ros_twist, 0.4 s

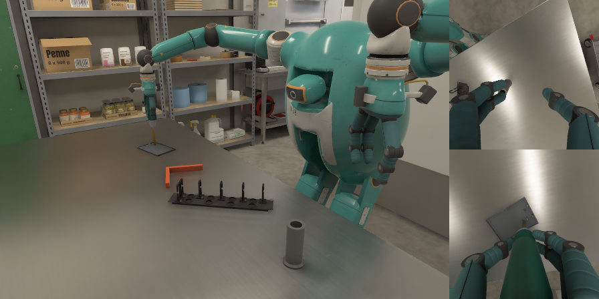R 453 -583 902, 0 0 -100, -17 -99 0, 26, tips 0 -22 145, 12 21 146, -12 21 146. L 415 429 1033, -1 0 -100, 50 86 0, 60, tips 0 39 146, 12 -37 147, -12 -38 147. Base. Camera 889 732 1259, -48 -80 -36, -85 52 -2

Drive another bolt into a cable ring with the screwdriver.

right_twist: {linear: {x: 0.002, y: 0.020, z: 0.003}, angular: {x: 0.00, y: 0.00, z: 1.12}}
right_gripper: {position: 0.012}
right_thumb: {thumb_x: 0.000, thumb_y: 0.000, thumb_z: 0.000}
right_index: {index_x: 0.000, index_y: 0.000, index_z: 0.000}
right_middle: {middle_x: 0.000, middle_y: 0.000, middle_z: 0.000}
left_twist: {linear: {x: 0.000, y: 0.000, z: 0.000}, angular: {x: 0.00, y: 0.00, z: 0.00}}
left_gripper: {position: 0.060}
left_thumb: {thumb_x: 0.000, thumb_y: 0.000, thumb_z: 0.000}
left_index: {index_x: 0.000, index_y: 0.000, index_z: 0.000}
left_middle: {middle_x: 0.000, middle_y: 0.000, middle_z: 0.000}
cmd_vel: {linear: {x: 0.000, y: 0.000}, angular: {z: 0.000}}
